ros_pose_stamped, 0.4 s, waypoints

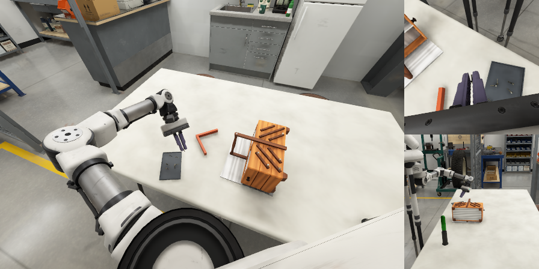R 649 -49 113, -69 -17 -70, -24 97 0, 6. Base. Head -16 49. Camera 245 -21 657, 63 -18 -76, -27 -96 0
pose: {position: {x: 0.6486, y: -0.0493, z: 0.1131}, orientation: {x: 0.114, y: -0.916, z: 0.047, w: 0.382}}
gripper: {position: 0.0060}
base: {forward: 0.0000, left: 0.0000, turn_left: 0.000}
head: {pan: -0.277, tilt: 0.857}

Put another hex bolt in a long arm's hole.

pose: {position: {x: 0.6312, y: -0.1899, z: 0.1884}, orientation: {x: 0.096, y: -0.963, z: 0.025, w: 0.250}}
gripper: {position: 0.0035}
base: {forward: -0.0001, left: -0.0002, turn_left: 0.000}
head: {pan: -0.276, tilt: 0.857}
